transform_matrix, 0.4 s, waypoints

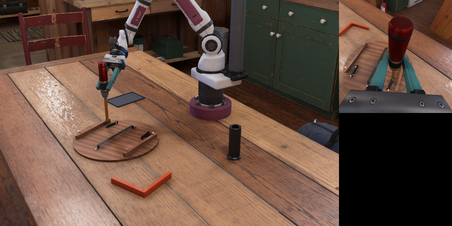R 424 -74 935, 65 53 -54, 63 -78 0, 30. Camera 964 1347 1509, -45 -79 -41, -86 50 -2
matrix: 0.424 0.631 0.650 0.424 0.340 -0.776 0.532 -0.074 0.840 -0.004 -0.543 0.935; gripper: 0.030

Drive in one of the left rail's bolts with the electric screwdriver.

matrix: 0.421 0.636 0.647 0.426 0.341 -0.772 0.537 -0.073 0.841 -0.005 -0.541 0.937; gripper: 0.000
